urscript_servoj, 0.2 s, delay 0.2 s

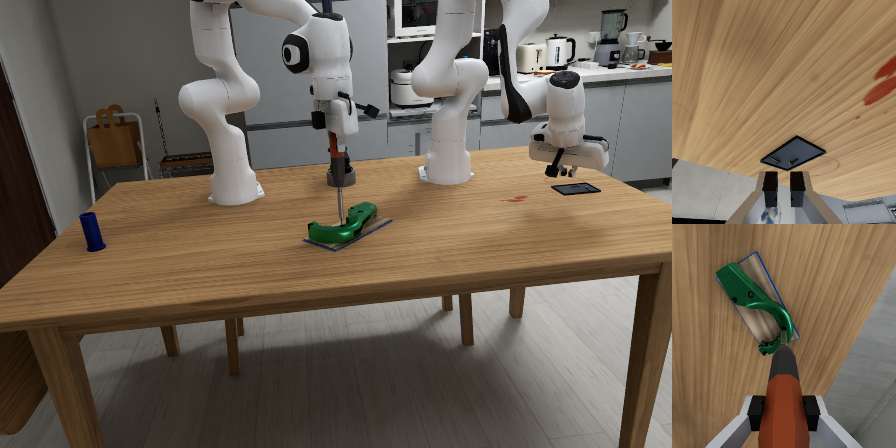R joints 33 2 3 128 0 49 -68, 485 -44 253, 1 1 -100, 97 26 1, 30. L joints -12 8 -23 153 -40 28 -49, 370 606 91, -22 26 -94, -77 -63 0, 10. Camera 1608 -130 519, -92 6 -38, 9 99 -7
servoj([0.5838, 0.0396, 0.0567, 2.2388, -0.0039, 0.8565, -1.1883]) # right
rq_move(158) # right
servoj([-0.2156, 0.1328, -0.3974, 2.6684, -0.6918, 0.4822, -0.8613]) # left
rq_move(222) # left

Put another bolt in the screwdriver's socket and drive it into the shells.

servoj([0.5838, 0.0380, 0.0568, 2.2374, -0.0041, 0.8596, -1.1879]) # right
rq_move(255) # right
servoj([-0.3673, 0.1035, -0.4459, 2.7553, -0.6805, 0.2639, -1.3163]) # left
